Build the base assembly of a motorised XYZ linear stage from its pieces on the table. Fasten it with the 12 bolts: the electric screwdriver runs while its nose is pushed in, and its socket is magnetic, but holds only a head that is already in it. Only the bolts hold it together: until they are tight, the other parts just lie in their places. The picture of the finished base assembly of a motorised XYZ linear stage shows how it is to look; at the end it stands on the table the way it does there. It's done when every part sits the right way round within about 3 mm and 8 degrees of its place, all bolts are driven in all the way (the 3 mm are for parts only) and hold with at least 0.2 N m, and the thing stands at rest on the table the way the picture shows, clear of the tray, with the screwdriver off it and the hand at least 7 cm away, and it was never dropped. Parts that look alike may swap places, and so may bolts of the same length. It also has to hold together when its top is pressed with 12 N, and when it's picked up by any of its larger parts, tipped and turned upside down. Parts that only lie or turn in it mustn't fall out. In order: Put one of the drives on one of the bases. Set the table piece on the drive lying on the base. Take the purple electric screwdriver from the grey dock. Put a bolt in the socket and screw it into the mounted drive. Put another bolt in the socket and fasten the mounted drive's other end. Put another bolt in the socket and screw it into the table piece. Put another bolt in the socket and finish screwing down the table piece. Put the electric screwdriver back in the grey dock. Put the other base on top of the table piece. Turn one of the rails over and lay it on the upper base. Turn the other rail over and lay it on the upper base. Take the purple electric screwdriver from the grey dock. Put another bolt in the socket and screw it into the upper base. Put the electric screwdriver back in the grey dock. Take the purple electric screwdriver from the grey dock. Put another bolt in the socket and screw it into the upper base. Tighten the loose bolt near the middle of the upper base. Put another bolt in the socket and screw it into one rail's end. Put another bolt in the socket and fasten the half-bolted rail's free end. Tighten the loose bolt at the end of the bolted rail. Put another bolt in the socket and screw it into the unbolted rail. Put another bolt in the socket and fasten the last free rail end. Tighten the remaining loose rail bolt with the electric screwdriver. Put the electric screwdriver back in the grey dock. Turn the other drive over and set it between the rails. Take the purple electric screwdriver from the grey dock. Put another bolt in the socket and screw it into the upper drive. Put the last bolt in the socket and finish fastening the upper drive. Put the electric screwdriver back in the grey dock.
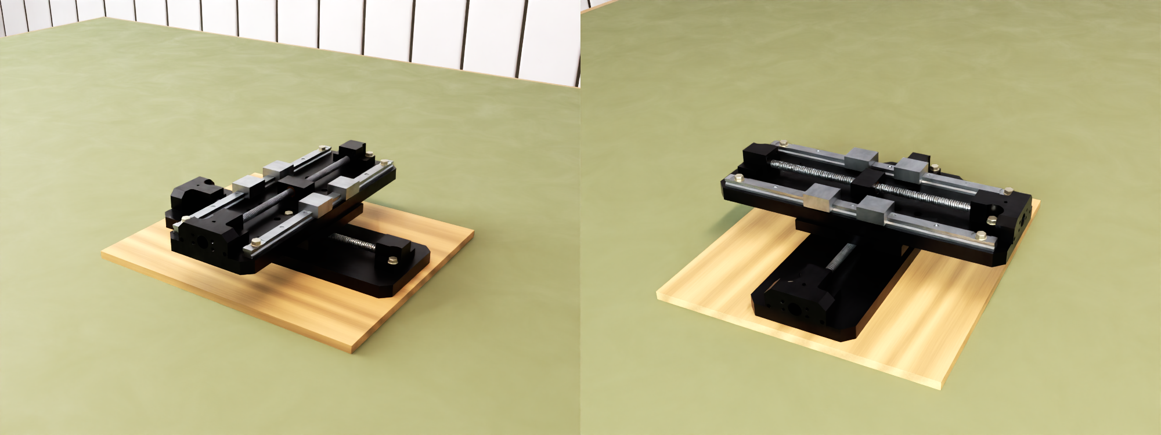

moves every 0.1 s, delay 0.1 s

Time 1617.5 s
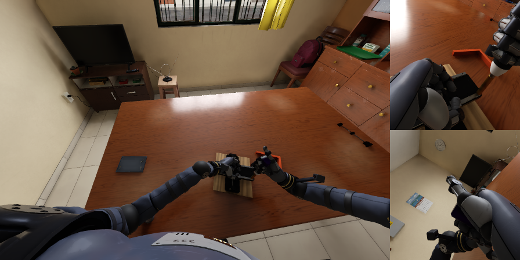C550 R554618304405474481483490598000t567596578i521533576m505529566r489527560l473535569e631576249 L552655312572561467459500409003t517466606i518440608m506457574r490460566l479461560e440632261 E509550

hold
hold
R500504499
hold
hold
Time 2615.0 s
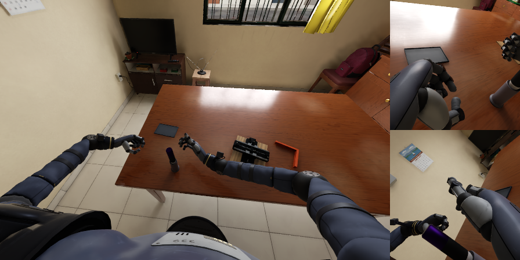C550 R478635333401495486486492599000t565596579i523580605m505584611r487578606l469569591e587604281 L427649341572561468460500408003t518466606i518440608m506456574r490460566l479461559e377597260 E509550

R523501502
R514500502
R506500501
hold
hold
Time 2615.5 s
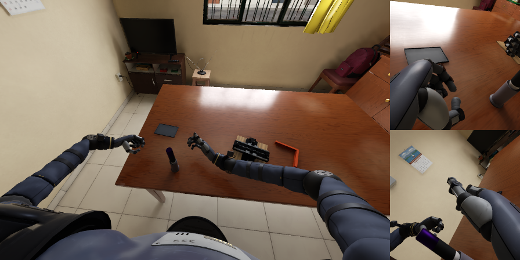C550 R489636334401495486486492599000t565596579i523580605m505584611r487578606l469569591e594600280 L427649341572561468460500408003t517466606i518440608m506456574r490460566l479461559e377597260 E509550

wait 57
R501499499
R509490494e513491498
R517479488
R522473484
R523473482
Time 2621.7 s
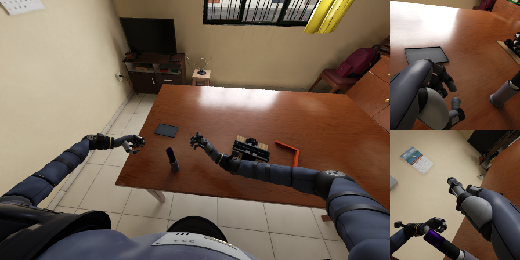C550 R492632332401495486486492599000t564596579i523580605m505584611r487578606l469569591e599597279 L427649341572561468460500408003t518466606i518440608m506456574r490460566l479461559e377597259 E509550

R522473483
R521473484
R521474484
R521475484
R519477485
